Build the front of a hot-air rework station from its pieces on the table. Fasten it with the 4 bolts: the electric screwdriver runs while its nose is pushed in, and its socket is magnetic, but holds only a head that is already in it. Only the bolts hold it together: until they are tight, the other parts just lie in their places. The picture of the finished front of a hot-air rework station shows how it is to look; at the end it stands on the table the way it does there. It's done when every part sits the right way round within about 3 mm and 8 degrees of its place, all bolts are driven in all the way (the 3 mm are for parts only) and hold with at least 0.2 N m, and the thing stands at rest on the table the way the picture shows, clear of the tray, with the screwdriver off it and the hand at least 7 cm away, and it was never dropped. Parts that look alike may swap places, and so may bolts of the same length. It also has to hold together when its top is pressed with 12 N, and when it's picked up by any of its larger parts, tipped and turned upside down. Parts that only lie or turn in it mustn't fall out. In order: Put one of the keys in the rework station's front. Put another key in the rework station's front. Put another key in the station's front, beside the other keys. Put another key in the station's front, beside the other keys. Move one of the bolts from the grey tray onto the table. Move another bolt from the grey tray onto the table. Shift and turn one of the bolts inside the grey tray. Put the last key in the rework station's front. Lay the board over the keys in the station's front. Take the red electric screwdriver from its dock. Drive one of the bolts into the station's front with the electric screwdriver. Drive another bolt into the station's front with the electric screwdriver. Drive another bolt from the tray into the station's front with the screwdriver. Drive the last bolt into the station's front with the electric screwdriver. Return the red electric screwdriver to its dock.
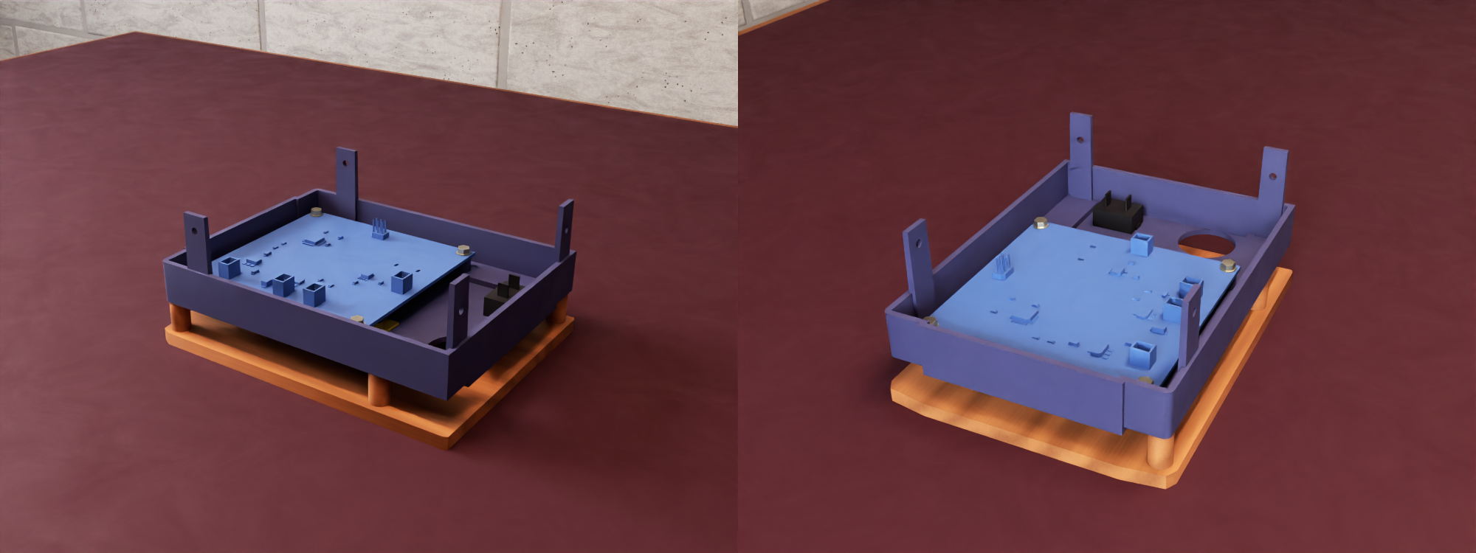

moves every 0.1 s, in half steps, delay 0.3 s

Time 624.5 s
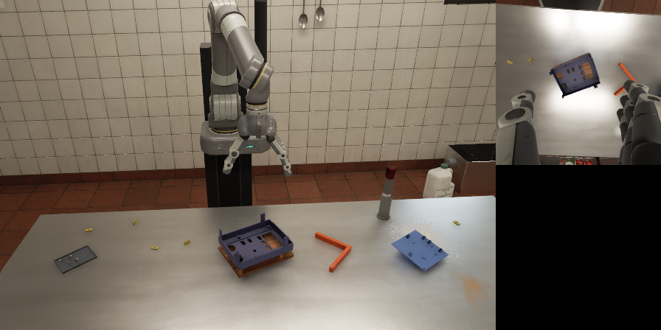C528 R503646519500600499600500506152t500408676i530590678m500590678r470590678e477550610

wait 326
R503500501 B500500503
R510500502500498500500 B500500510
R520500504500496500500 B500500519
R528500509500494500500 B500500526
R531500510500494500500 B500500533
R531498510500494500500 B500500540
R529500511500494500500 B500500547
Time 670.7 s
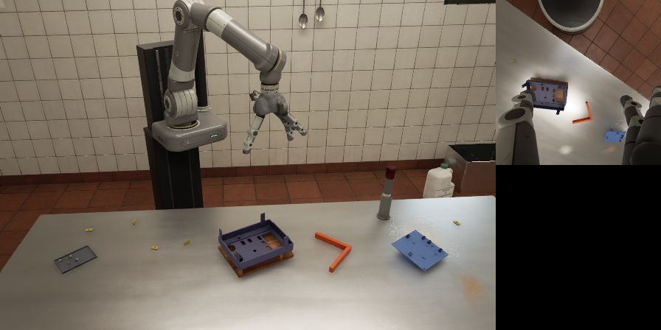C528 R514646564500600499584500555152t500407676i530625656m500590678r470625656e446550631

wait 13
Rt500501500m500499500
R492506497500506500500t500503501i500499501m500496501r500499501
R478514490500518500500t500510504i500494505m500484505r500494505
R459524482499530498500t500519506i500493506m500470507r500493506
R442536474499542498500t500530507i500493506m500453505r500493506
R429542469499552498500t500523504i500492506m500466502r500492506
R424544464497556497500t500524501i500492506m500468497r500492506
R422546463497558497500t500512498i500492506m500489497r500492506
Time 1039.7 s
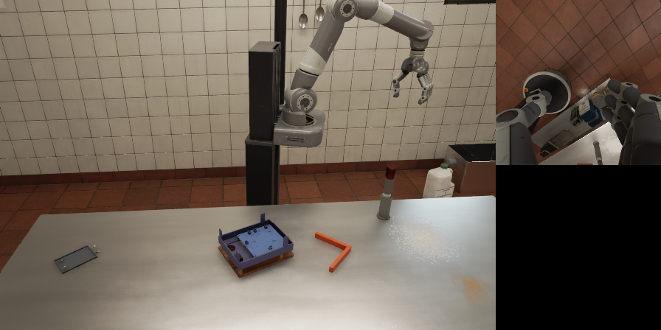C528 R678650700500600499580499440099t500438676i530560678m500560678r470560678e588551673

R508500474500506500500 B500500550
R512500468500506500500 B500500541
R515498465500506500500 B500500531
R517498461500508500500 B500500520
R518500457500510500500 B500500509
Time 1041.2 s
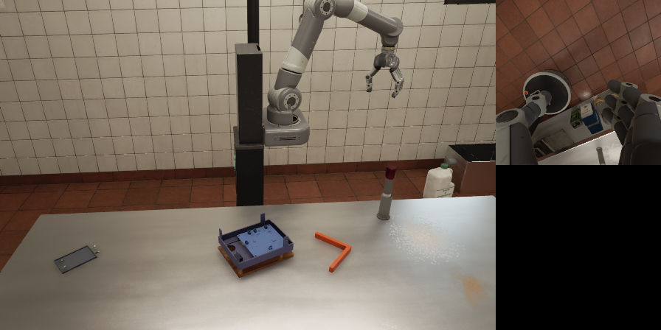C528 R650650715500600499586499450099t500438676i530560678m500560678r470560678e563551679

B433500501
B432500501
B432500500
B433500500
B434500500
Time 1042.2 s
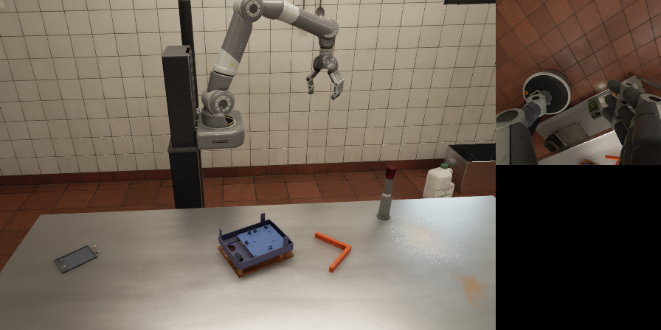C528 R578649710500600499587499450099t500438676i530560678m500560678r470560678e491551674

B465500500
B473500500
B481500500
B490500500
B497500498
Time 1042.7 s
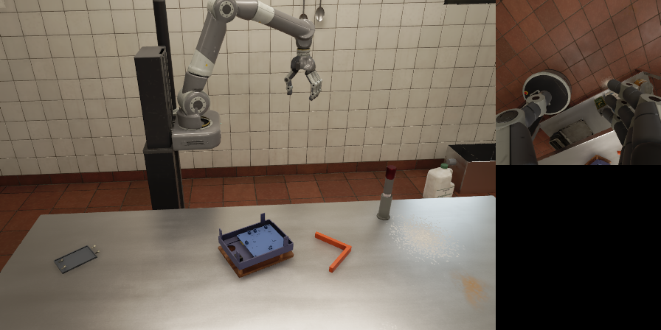C528 R556649709501600499587499450099t500438676i530560678m500560678r470560678e469551673

R504502494 B500500493
R506500484500504500500 B500500484
R509498472500506500500 B500500474
R512500464500508500500 B500500465
R511502462501508502500 B500500458
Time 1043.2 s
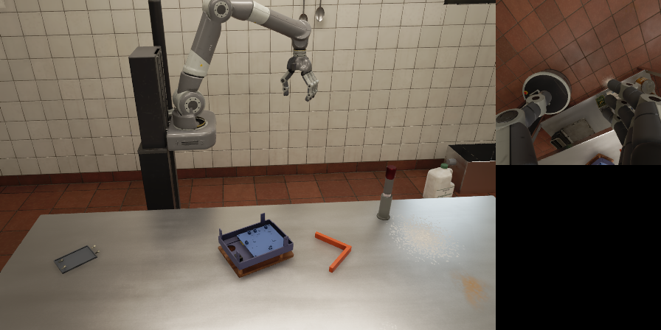C528 R555650704501600499585499447099t500438676i530560678m500560678r470560678e467551671

R508500465501506502500 B500500451
R506498466500506500500 B501500443
R505500467500508500500 B501500437
R503500468500506500500 B500500432
R499500474500504500500 B499500428
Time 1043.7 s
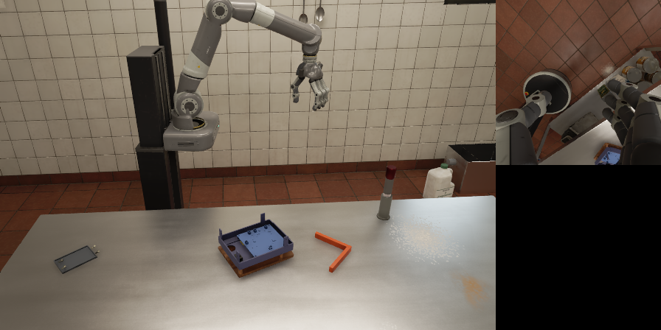C528 R562650669500600499570500428099t500438676i530560678m500560678r470560678e469551660

R497498479499504498500 B500500425
R499500483499504498500 B500500422
R498500486500504500500 B500500420
R495500489 B500500421
B500500422
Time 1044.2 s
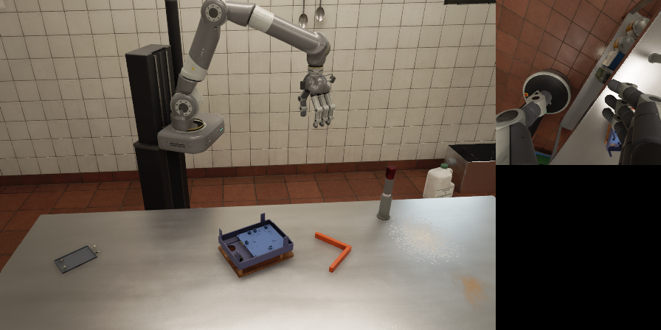C528 R559650621500600499542499409099t500438676i530560678m500560678r470560678e467551644

R501500502 B500500423
R503500505 B500500426
R503500507500498500500 B500500430
R508500512500496500500 B500500435
R512498517500496500500 B500500440
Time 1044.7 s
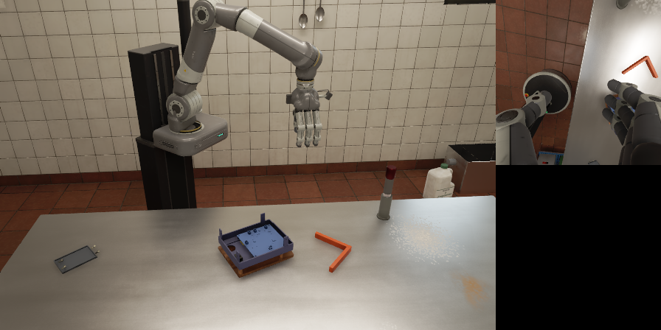C528 R541650580499600499513499401099t500438676i530560678m500560678r470560678e461551630

R513498518500496500500 B500500446
R516500521500496500500 B500500454
R520500524500494500500 B500500462
R522500525498492501500 B500500470
R523500527498492501500 B500500478
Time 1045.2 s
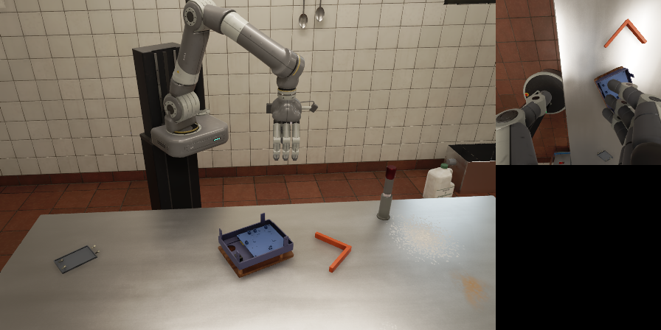C528 R525650559499600500494500400099t500438676i530560678m500560678r470560678e455551622

R524500529500494500500 B500500487
R526500528500494500500
R525500526500492500500
R519500522500494500500
R510500513500496500500
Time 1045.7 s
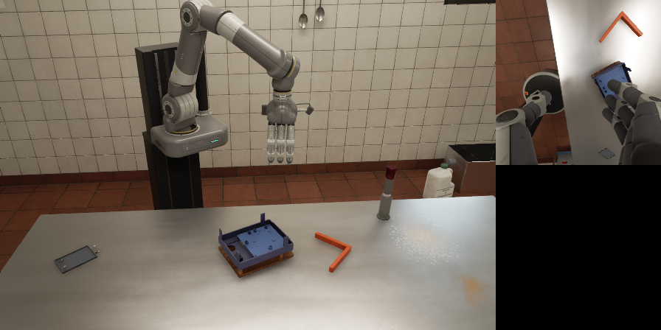C528 R524650558499600499493499400099t500438676i530560678m500560678r470560678e454551621

hold
hold
hold
hold
hold
hold
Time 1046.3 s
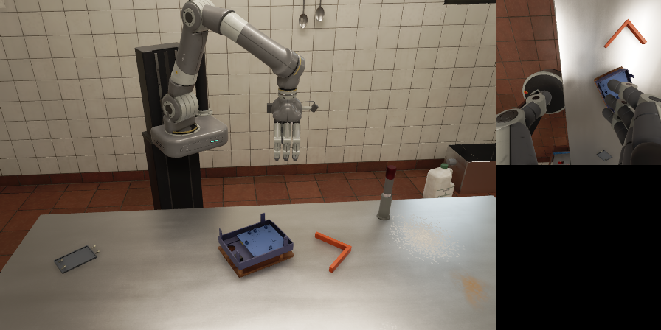C528 R527650562499600499497499400099t500438676i530560678m500560678r470560678e455551621

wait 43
R500494500
R500484500e500486500
R500472500e500470500
R500464500e502458499
R500456500e502452499
R500446500e500444500
R500438500e500434500
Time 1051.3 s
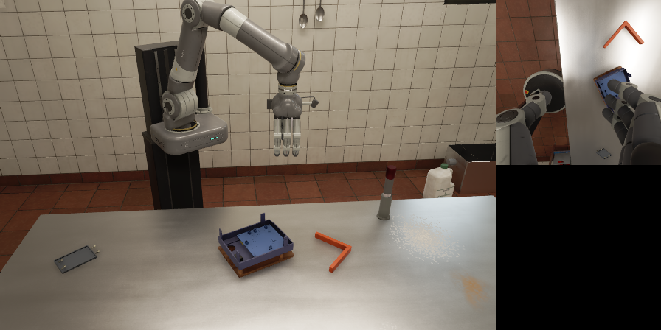C528 R527644562499600499497499400099t500438676i530560678m500560678r470560678e455545622

R500432500e502426499
R500432500e505416496
R500434500e506406495
R499436498e510400493
R500438500e511394491
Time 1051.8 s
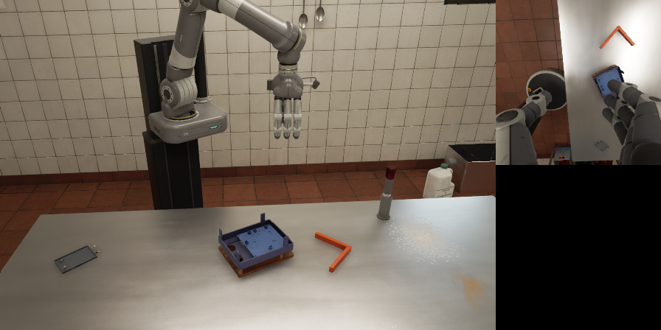C528 R527626562499600499497499400099t500438676i530560678m500560678r470560678e454532622

R500446500e513394490
R500456500e515396489
R500466500e517404488
R500478500e515416489
R500490500e513434490
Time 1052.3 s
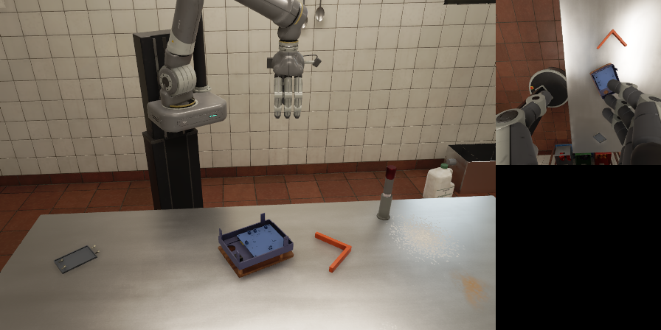C528 R527610562499600499497499400099t500438676i530560678m500560678r470560678e453519623

Re511452491
Re506470495
hold
hold
hold
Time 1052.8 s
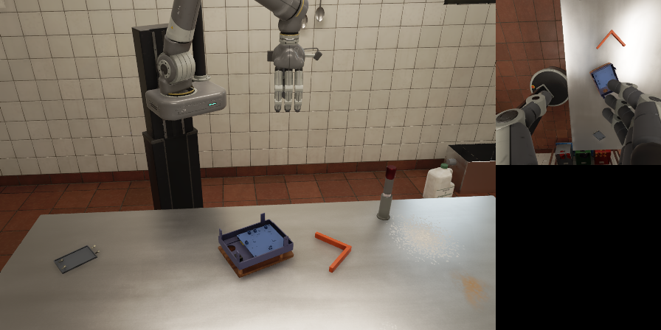C528 R527607562499600499497499400099t500438676i530560678m500560678r470560678e455509621

hold
hold
hold
hold
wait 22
R502500499i500499500
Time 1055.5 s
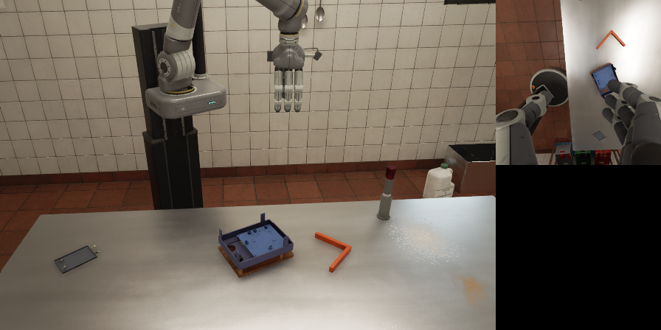C528 R527607562499600499497499400099t500438676i530560678m500560678r470560678e455508621

R514506491497500497500
R529516482494500492500t500501500
R547526474491500489500t500504500i500498500m500498500r500498500
R562534467487500486500t500508500i500496500m500496500r500496500
R574538468486500480500t500512500i500494500m500494500r500494500
R578540469485500476500t500511500i500495500m500494500r500494500
R581540471484502474500t500510499i500494500m500494500r500494500
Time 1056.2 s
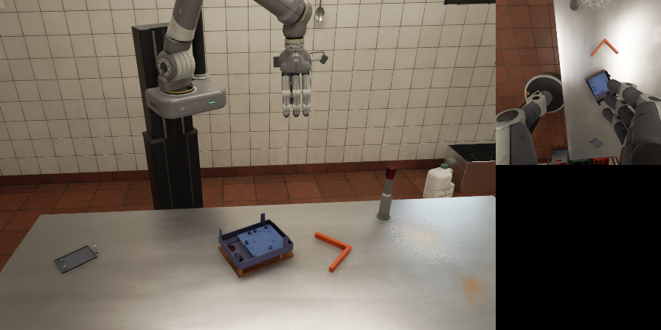C528 R537613556506600493497493400094t500441676i530558678m500558678r470558678e460511618

R583540475486504474500t500494500i500501500m500501500r500501500
R585542479487504471500m500502500r500502500
R586544482486504469500t500493500i500501500m500501500r500501500
R584546486487504466500
R584550490490506465500t500501500
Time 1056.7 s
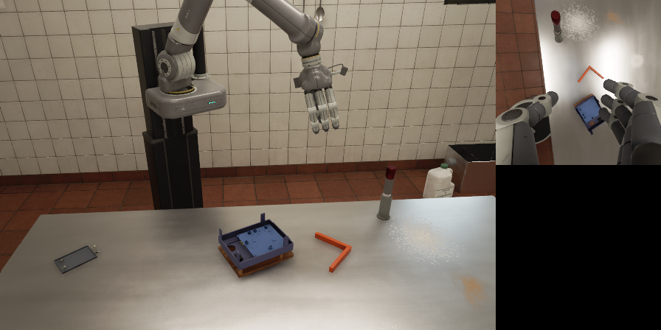C528 R561624548528594480492482402084t500446676i530554678m500554678r470554678e469517613

R583552493491508462500t500504500i500498500m500498500r500498500
R582554497490508458500t500508500i500496500m500496500r500496500
R577558504491508456500t500514499i500493500m500493500r500493500
R569560510492508453500t500515499i500491500m500491500r500491500
R556556512492508453500t500498500i500498500m500498500r500498500
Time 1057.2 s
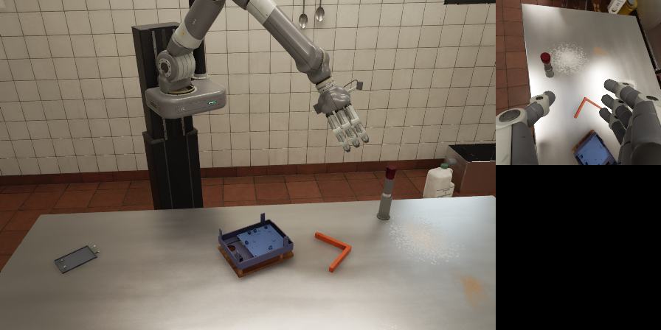C528 R585638545554578469479477405082t500447676i530552678m500553678r470552678e479526608

R545552517494508454500e530562451
R537550523496506453500t500494501i500500501m500499500r500501500
R524546533494504454500i500499500m500499500r500499500
R513544538494504454500
R504546547495502456500t500502500r500499500
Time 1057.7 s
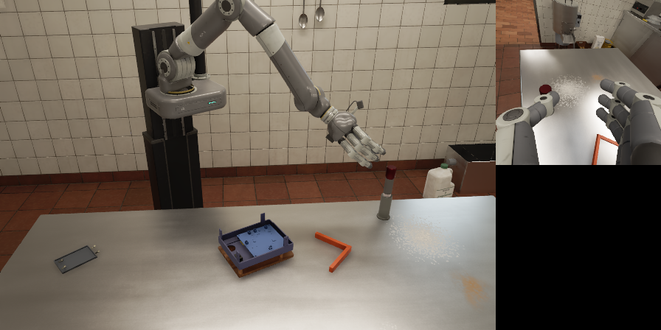C528 R601652549578548461464484408073t500451676i530547678m500547678r470547678e488542596

R492560554496500458500t500501500m500499500r500499500e529612454
R484572556495498460500e534624464
R478576557495496465500
R478570552495494469500e516626473
R495554533496496478500
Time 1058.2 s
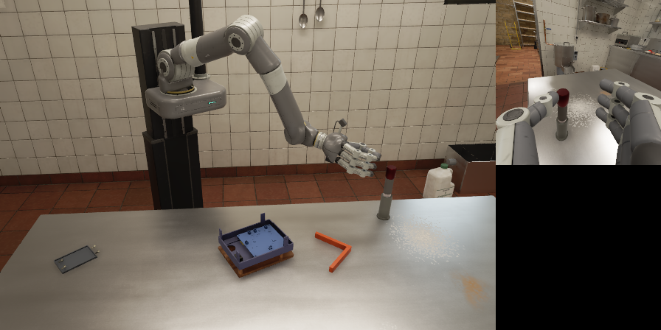C528 R601667561590514458458495409071t500452676i530546678m500546678r470546678e496568584

R518534516498496486500
R528516503498498492500
R524504495
hold
R502498499
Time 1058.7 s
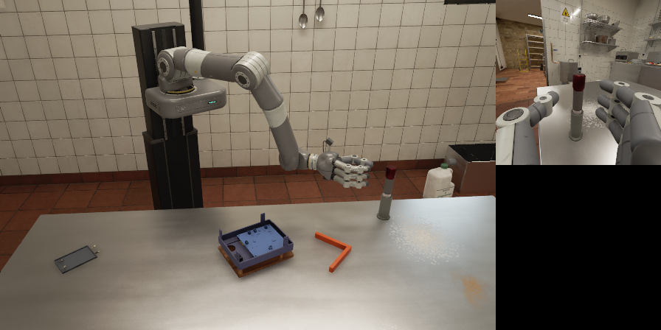C528 R602679569592497461460500408071t500452676i530546678m500546678r470546678e500591582

hold
hold
hold
hold
hold
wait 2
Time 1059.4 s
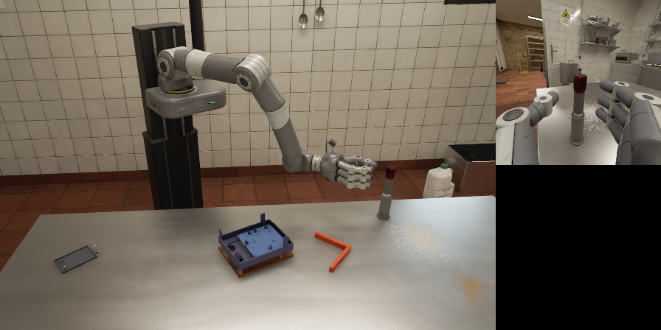C528 R604679568592496461461500408071t500452676i530546678m500546678r470546678e500592582

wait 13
R502500499
R510502493
R523502487
R532502483501500502500
R537502481t500502500i500498500m500498500r500497500
R536502481t500503500r500498500
R530502484t500509499i500495500m500495500r500496500
R526502490t500518497i500491499m500491499r500491499
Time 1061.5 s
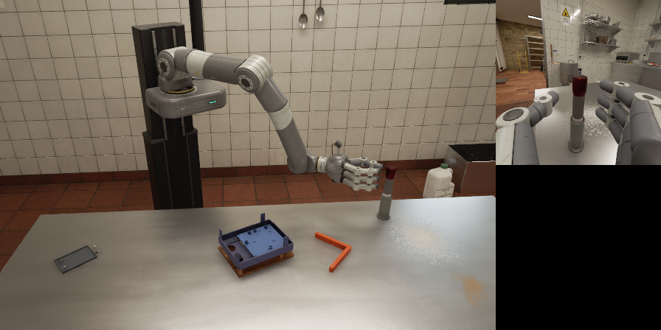C528 R611679565592497461461500408070t500452676i530546678m500546678r470546678e502594585

R523500492t500524494i500487498m500487498r500487498
R518498492t500520495i500487498m500487498r500487498
R515498493t500492502i500501501m500502501r500501501e508498512
R507500497t500484505
Rt500483504i500506501
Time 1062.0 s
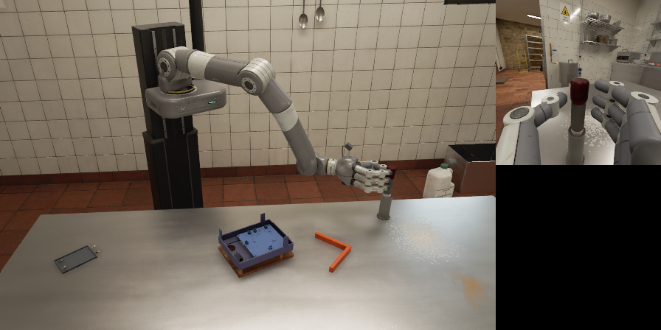C528 R618679561592497461461500408035t500474672i530532676m500532677r470533677e504596587

Rt500493501
hold
Rr500501500
hold
hold
hold
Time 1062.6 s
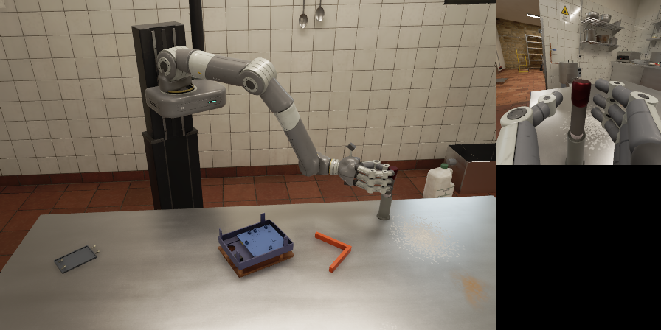C528 R619680561592497461461500408056t500459676i530538678m500538678r470538678e505596588

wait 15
R502498499
R504498498t500505500i500496500m500495500r500495500
R504500498
Rt500505500i500496500m500495500r500495500
Rt500501500i500499500m500499500r500499500
Rt500508498i500496499m500496499r500496499
Rt500514497i500493499m500493499r500493499
Rt500516496i500492499m500492498r500492498
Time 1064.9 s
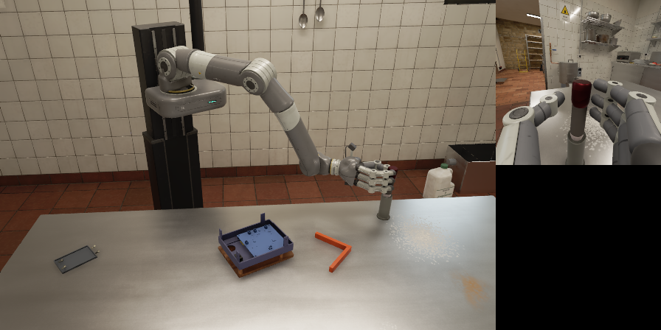C528 R620680561592497461461500408046t500464676i530534678m500533678r470533678e506597589

Rt500497501i500500501m500501500r500502500
Rt500496502i500502501m500501501r500502501
Rt500503500i500498500m500497500r500499500
Rt500512497i500494499m500493499r500493499
Rt500515495i500492498m500492498r500492498
